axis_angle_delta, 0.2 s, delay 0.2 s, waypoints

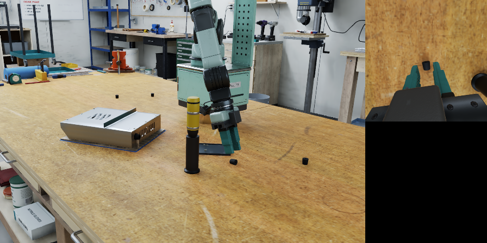R 303 417 814, -6 31 -95, 98 18 0, 28. Camera 1094 1133 1217, -61 -74 -29, -78 63 1

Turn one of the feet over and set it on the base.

position: 0.1 -0.4 -0.6; rotation: 0.98 0.19 -0.01 23.5
